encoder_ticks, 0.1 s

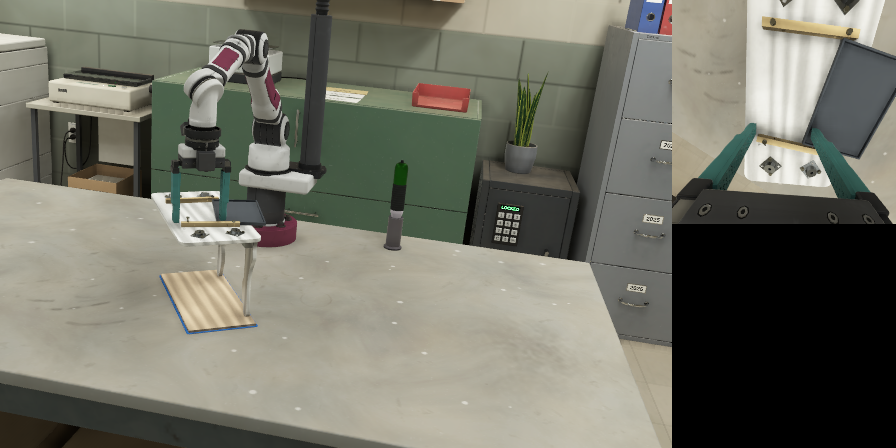R joints 0 39 69 -25 86 -60, 487 -1 207, 0 0 -100, -57 82 0, 80. Camera 1778 473 669, -94 -15 -32, -19 98 9
2050,2487,2832,1767,3025,1363,80

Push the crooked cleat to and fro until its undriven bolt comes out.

2049,2498,2814,1763,3034,1360,80
